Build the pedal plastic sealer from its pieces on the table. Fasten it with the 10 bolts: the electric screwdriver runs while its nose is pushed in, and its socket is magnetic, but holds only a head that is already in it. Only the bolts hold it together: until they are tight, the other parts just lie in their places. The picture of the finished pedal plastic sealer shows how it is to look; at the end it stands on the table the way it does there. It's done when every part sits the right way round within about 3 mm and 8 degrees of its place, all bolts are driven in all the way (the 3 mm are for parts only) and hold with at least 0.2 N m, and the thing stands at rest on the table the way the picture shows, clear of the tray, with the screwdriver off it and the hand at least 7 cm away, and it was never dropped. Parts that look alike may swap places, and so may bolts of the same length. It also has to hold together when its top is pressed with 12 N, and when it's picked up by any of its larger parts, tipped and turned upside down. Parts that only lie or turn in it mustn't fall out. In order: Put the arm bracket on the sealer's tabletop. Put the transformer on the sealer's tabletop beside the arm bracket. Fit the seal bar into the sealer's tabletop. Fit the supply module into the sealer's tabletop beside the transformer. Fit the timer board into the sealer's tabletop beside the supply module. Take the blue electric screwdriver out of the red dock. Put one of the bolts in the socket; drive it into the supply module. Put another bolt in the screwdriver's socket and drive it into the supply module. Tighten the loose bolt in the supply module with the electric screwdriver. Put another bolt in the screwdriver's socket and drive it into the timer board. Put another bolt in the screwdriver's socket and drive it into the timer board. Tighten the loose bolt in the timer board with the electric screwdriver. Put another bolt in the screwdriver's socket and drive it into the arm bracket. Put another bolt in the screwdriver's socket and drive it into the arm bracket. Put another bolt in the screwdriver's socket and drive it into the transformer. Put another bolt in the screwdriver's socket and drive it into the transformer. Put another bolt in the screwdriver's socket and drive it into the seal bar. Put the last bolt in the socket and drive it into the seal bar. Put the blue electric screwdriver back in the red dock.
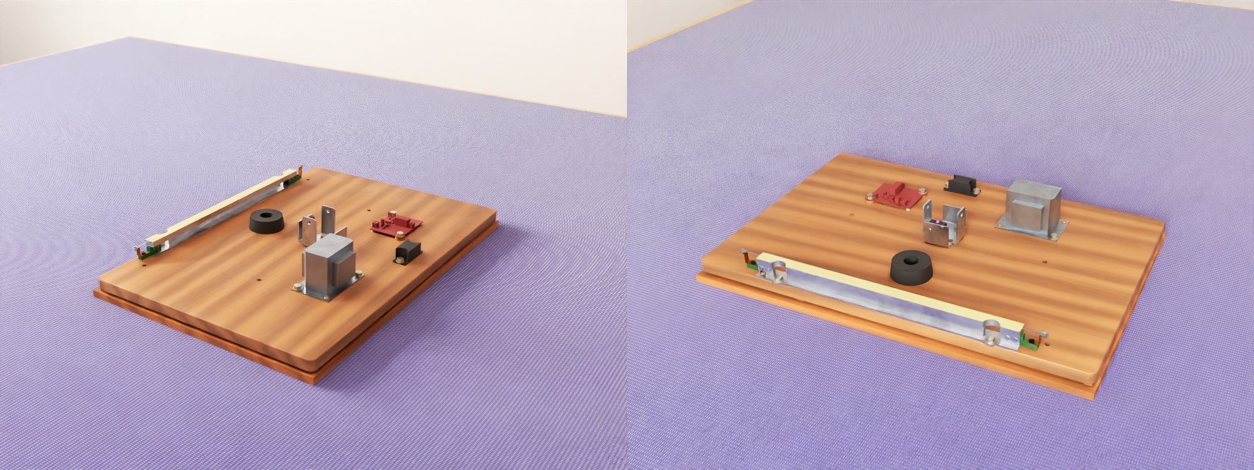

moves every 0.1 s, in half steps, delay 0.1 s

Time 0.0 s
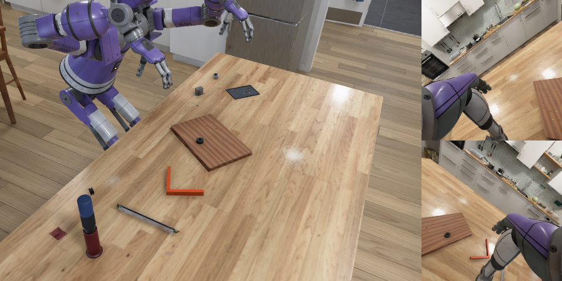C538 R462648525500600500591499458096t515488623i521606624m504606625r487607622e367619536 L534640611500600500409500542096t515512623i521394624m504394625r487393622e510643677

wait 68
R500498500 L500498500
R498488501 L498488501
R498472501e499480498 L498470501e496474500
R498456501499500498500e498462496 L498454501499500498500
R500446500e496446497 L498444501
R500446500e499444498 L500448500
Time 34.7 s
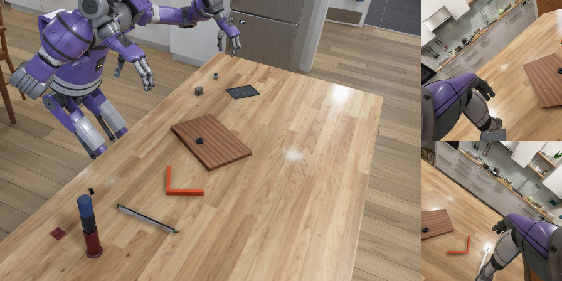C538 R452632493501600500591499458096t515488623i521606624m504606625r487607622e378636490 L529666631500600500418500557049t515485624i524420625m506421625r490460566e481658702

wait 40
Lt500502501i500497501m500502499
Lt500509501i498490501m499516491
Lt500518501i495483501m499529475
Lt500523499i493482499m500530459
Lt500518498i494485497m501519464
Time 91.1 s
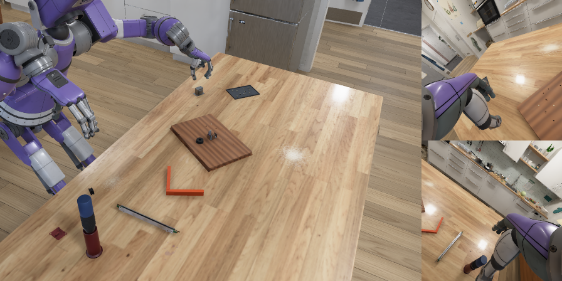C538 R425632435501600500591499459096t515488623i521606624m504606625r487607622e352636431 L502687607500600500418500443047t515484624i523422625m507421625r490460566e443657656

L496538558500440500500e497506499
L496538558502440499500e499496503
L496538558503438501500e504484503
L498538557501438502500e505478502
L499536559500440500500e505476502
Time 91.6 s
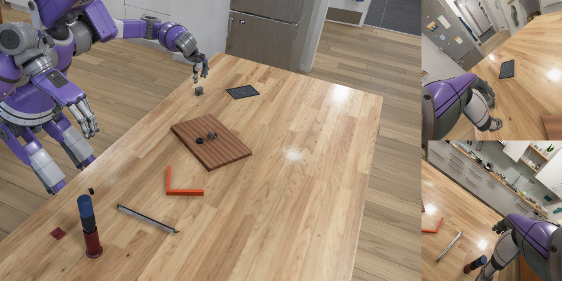C538 R425632435501600500591499459096t515488623i521606624m504606625r487607622e352636431 L501697622499600500460500408050t515486624i523421625m506421626r490460566e443655656

L499536559500440500500e506482499
L500534556502440499500e507490496
L501532558502438499500
L501534558500440500500e508502494
L499536559500440500500
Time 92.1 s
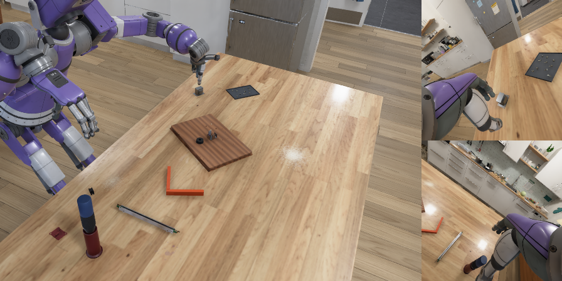C538 R425632435501600500591499459096t515488623i521606624m504606625r487607622e352636431 L501706638500600500514500401050t515486624i523421625m506421626r490460566e444653656

L501536558500440500500
L500534552500444500500
L500528543500454500500
L499520532502466499500
L498514523502478499500
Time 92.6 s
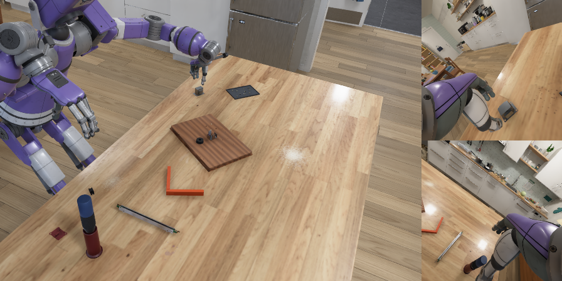C538 R425632435501600500591499459096t515488623i521606624m504606625r487607622e352636431 L501714651500600499558500419050t515486624i523421625m506421626r490460566e446656653

L499506512502488499500
L500502504500496500500
hold
hold
hold
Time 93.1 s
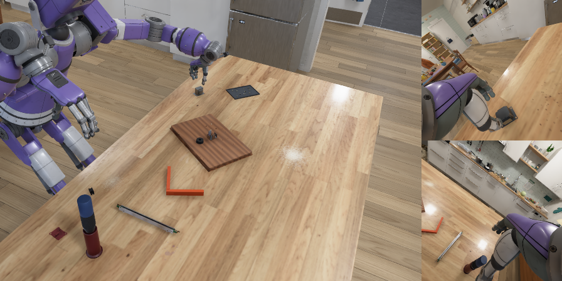C538 R425632435501600500591499459096t515488623i521606624m504606625r487607622e352636431 L501716653500600500564500423050t515486624i523421625m506421626r490460566e447656653

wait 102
L500504500
L498512501
L500524500
L501536502
L503544501
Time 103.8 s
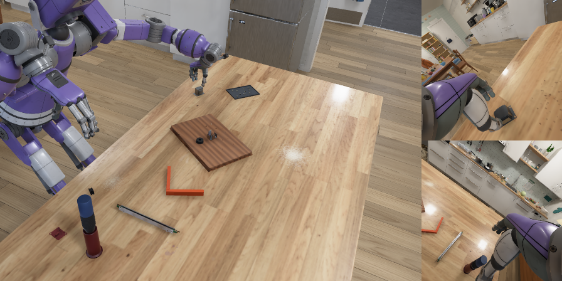C538 R425632435501600500591499459096t515488623i521606624m504606625r487607622e352636431 L501720653500600500564500423050t515486624i523421625m506421626r490460566e447658652

L503542501
L502538499
L499530498
L498522501
L498512501
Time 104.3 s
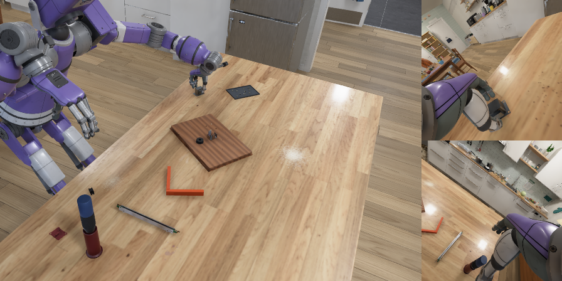C538 R425632435501600500591499459096t515488623i521606624m504606625r487607622e352636431 L501729653500600500564500423050t515486624i523421625m506421626r490460566e448662650

hold
L500502500
hold
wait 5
Lt500495500i500504500m500504500
Lt500494500i500505500m500505500
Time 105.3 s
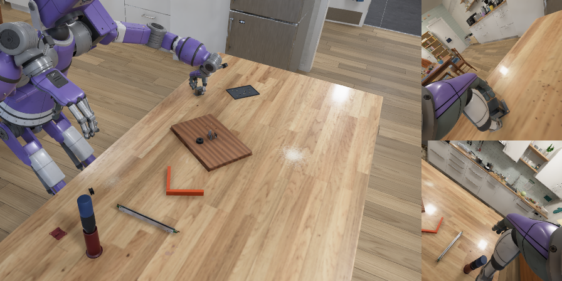C538 R425632435501600500591499459096t515488623i521606624m504606625r487607622e352636431 L501730653500600500564500423050t515486624i523421625m506421626r490460566e448662650

Lt500494500i500505500m500505500
Lt500496500i500505500m500505500
Lt500496500i500505500m500505500
Lt500501500i500505500m500505500
Li500505500m500505500
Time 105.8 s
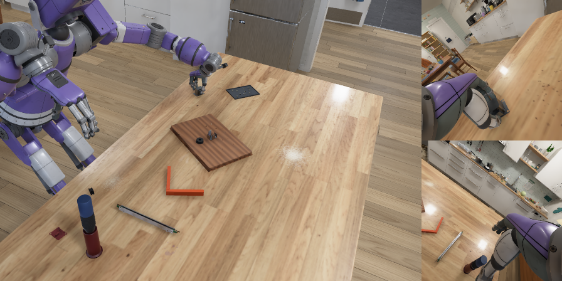C538 R425632435501600500591499459096t515488623i521606624m504606625r487607622e352636431 L501730653500600500564500423035t515479624i523429625m506429626r490460566e448662650

Li500505500m500505500
Li500505500m500505500
Li500505500m500503500
Lt500493499i500502499m500503498r500500499
Lt501485497i499505498m500506497r500500497
Lt502479495i499509497m500509496
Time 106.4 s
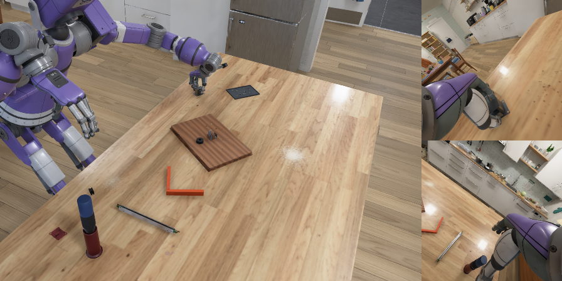C538 R425632435501600500591499459096t515488623i521606624m504606625r487607622e352636431 L501730653500600500564500423030t515479624i524434625m506434625r490460565e447662650

Lr500500497
Lt501481496i499511497m499511496r500500497
hold
Lr500500497
hold
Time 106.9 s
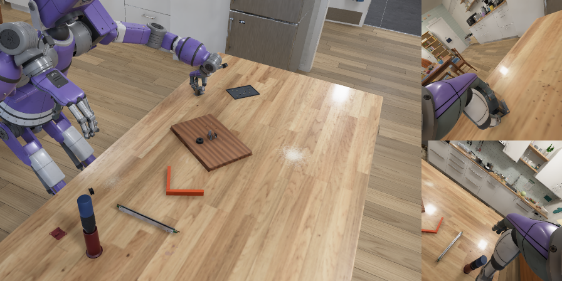C538 R425632435501600500591499459096t515488623i521606624m504606625r487607622e352636431 L501730653500600500564500423028t515478624i524435625m506435625r490459561e448662650

Lm500510496r500499497
Lr500499497
hold
Lr500499498
hold
Lt502480495r500499499
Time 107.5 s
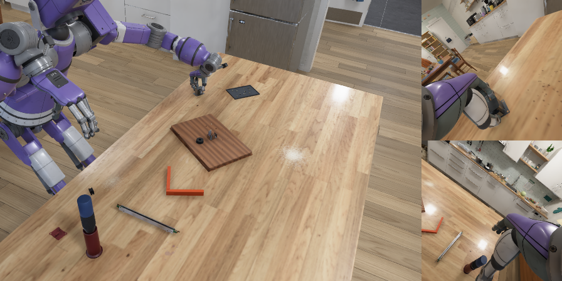C538 R425632435501600500591499459096t515488623i521606624m504606625r487607622e352636431 L501730653500600500564500423028t515478624i524435625m506435625r490457556e448662650

hold
Lr500499500
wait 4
L500498500
L500494500
L500486500
L503474496
L506460490
L508446480500502500500e506478499
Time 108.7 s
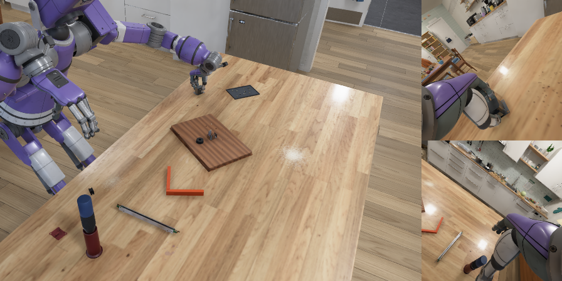C538 R425632435501600500591499459096t515488623i521606624m504606625r487607622e352636431 L501727653500600500564500423028t515478624i524435625m506435625r490457556e448661650

L510438468500506500500
L517444449500516500500e518468491
L522460433501526502500e526470485
L528472418500538500500
L530484406500546500500
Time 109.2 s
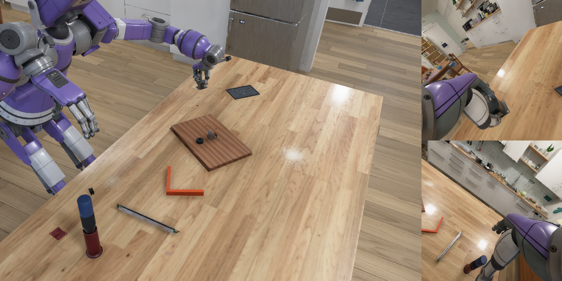C538 R425632435501600500591499459096t515488623i521606624m504606625r487607622e352637431 L505714641500600500553500415028t515478624i524435625m506435625r490457556e452655647

L532492400500552500500e529504460
L531496399500554500500
L535496397498556501500
L537498393498556501500m500509497
L537498393500556500500
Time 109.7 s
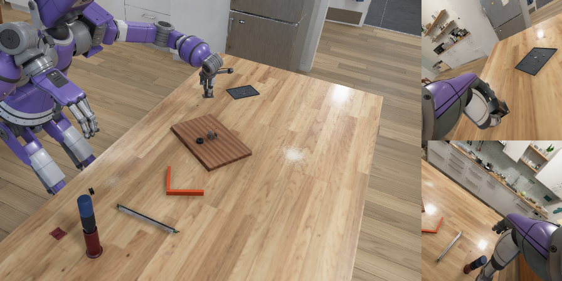C538 R425632435501600500591499459096t515488623i521606624m504606625r487607622e352636431 L514712615499600500508500400028t515478624i524435625m506435625r490457556e460657635

L536498399499556498500e526500451
L534498400499556498500m499510496
L534498400499556498500
L533502398500556500500
L534502395500556500500
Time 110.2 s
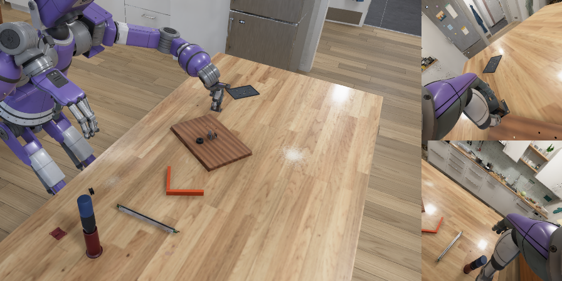C538 R425632435501600500591499459096t515488623i521606624m504606625r487607622e352636431 L523713588500600501459500409028t515478624i524435625m506435625r490457556e466657622

L535500397499556498500e517494446
L536500399497554499500
L535504406497548499500
L531512415499538498500
L525520431499526498500
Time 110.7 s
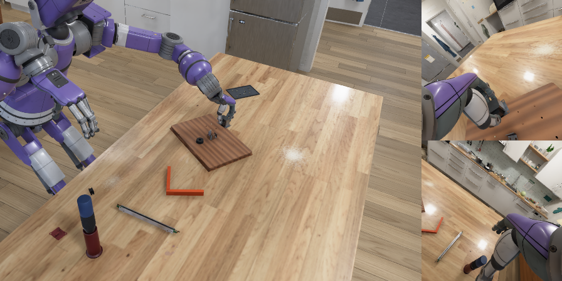C538 R425632435501600500591499459096t515488623i521606624m504606625r487607622e352636431 L532714562500600501422500437028t515478624i524435625m506435625r490457556e469657607

L518526448499516498500
L510530470i498510497
L503528485
L502520495
L501512497
